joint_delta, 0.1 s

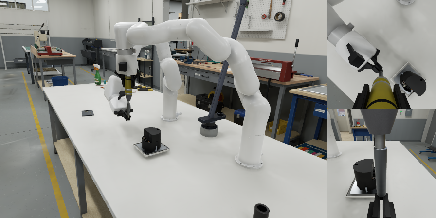R joints -21 17 13 137 73 77 28, 449 -168 894, 1 96 -27, 100 -1 0, 4. L joints 41 28 6 66 12 85 90, 446 -143 1081, -17 -18 -97, -70 72 -1, 36. Camera 909 894 1305, -52 -80 -30, -84 54 3

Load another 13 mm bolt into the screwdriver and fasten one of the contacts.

R499500500499499503500499 L496521508467492528451464
